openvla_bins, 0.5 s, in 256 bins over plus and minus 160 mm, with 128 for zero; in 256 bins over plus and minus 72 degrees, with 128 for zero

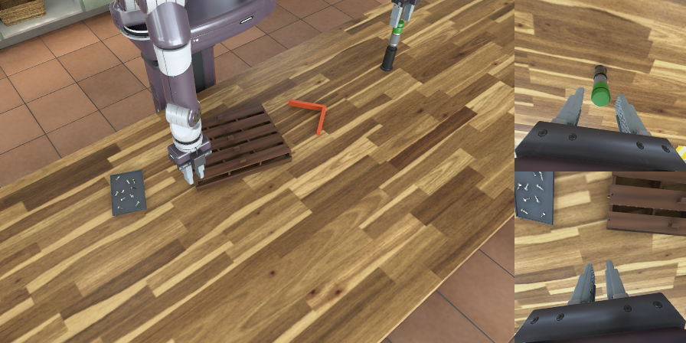R -165 9 1116, -1 63 77, 78 -48 40, 22. L 500 -531 1498, 0 63 78, 78 -48 40, 56. Base. Camera 1022, 1 -63 -77

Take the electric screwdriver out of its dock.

128 128 128 128 128 128 59 128 159 166 128 128 128 151 128 128 128
